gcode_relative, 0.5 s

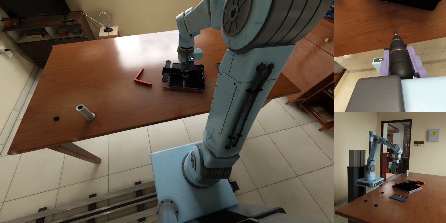R 479 -28 218, 0 0 -100, 0 -100 0, 33. Base. Camera 8 168 624, 52 -13 -84, -24 -97 0

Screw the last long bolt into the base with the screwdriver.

G91 G1 X47.9 Y-97.0 Z5.1 A0.0 B0.0 C0.0 S0.0
